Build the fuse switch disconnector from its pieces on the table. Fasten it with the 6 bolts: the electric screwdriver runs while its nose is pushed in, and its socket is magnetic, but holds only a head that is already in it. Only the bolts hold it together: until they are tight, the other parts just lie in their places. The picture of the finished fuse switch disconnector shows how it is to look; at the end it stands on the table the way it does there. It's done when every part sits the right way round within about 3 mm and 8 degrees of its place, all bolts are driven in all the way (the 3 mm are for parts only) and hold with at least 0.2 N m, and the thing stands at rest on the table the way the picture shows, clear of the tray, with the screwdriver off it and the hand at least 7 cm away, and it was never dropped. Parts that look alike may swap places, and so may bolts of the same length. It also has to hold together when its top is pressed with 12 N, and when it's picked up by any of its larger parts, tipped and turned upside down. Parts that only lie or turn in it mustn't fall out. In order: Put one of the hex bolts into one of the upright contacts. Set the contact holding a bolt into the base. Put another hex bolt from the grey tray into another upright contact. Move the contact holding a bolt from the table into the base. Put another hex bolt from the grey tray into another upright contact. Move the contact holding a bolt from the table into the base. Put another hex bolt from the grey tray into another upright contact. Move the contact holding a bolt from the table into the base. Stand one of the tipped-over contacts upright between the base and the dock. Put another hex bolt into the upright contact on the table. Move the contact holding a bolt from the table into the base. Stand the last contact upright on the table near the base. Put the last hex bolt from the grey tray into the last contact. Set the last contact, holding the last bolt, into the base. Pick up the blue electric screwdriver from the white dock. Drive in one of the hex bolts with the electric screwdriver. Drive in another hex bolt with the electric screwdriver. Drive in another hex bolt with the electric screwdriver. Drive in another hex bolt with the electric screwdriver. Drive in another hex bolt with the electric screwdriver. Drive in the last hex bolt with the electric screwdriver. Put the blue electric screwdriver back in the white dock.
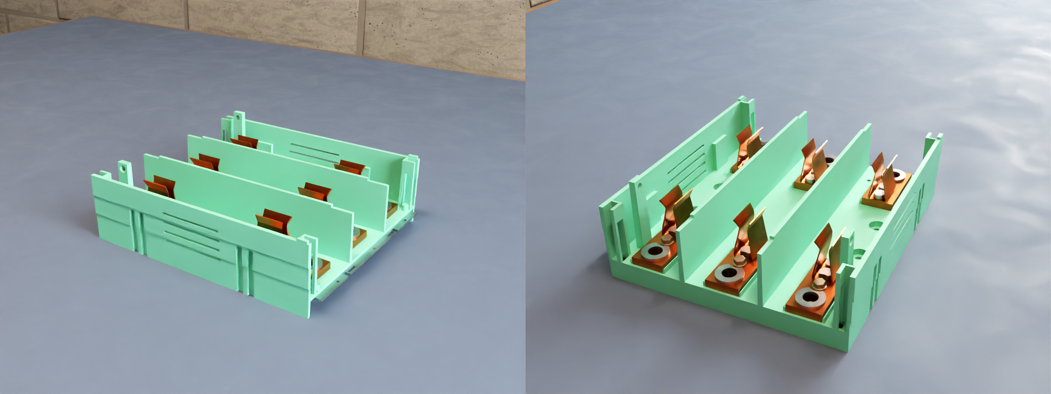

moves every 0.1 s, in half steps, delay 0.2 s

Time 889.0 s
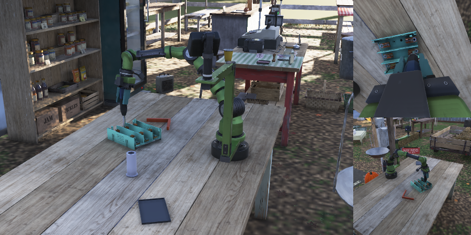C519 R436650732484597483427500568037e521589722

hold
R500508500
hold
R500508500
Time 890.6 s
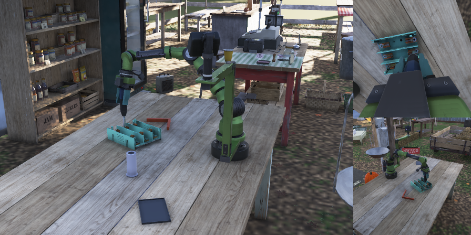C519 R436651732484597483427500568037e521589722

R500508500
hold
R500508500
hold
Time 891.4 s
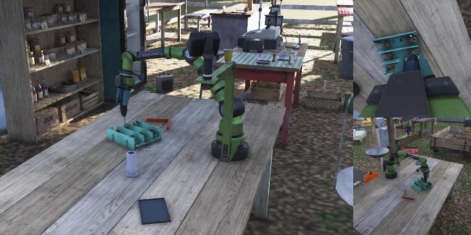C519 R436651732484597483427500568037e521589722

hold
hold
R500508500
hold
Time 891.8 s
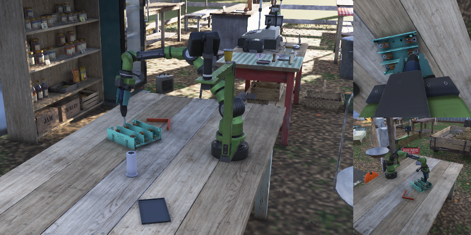C519 R436652732484597483427500568037e521589722

R500508500
hold
R500508500
hold
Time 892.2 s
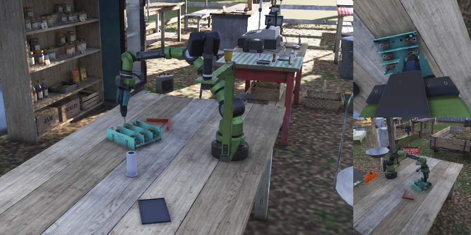C519 R436652732484597483427500568037e521589722

R500508500
hold
hold
hold
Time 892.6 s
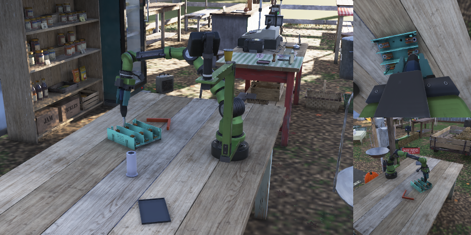C519 R436652732484597483427500568037e521589722

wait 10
R501504501
R501496501
R501484501
R501468499
R501448499
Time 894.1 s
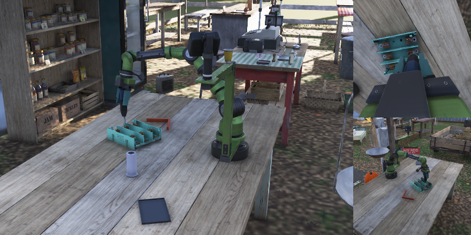C519 R436651732483597482427500568037e521589722

R500444500
R494448497
R486454486
R475468474
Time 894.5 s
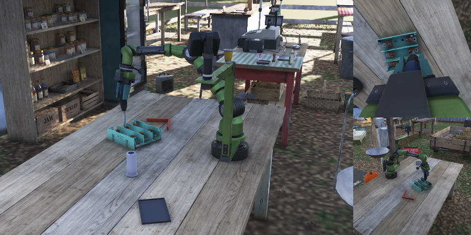C519 R436643732484597482427500568037e521588720

R465484461
R464496460
R470502465
R481504479
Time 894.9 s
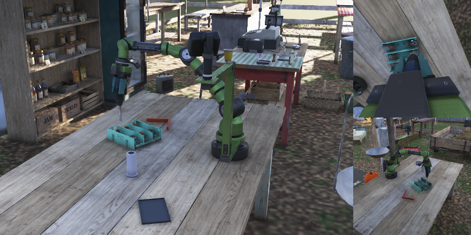C519 R431636727484597483427500568037e515589716

R491508489
hold
R500502500
hold
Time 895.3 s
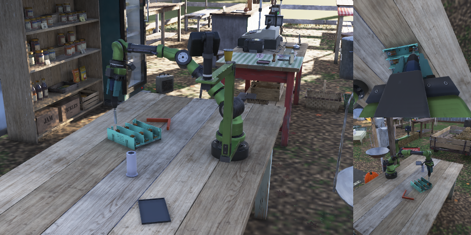C519 R427637722484597483427500568037e511592714

hold
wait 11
R500502500
R497512500
R497524500
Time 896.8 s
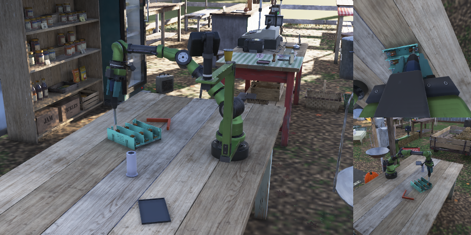C519 R427638722484597483427500568037e511592714

R497536500
R497536500
R500530500
R503520500
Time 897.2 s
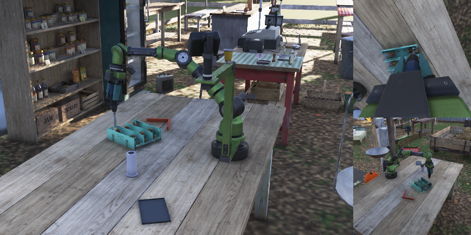C519 R426643722484597483427500568037e511593715

R504510498
R501504499
R501502499
R501502501
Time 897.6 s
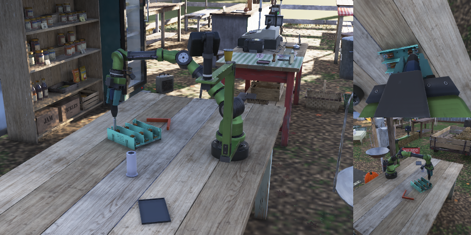C519 R426648722484597483427500568037e512593716

hold
hold
R500502500
R500506500
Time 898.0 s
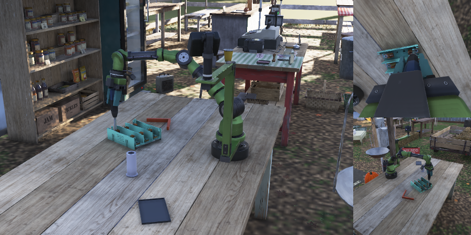C519 R426649722484597483427500568037e512593716

R500510500
R500512500
R500512500
R500512500
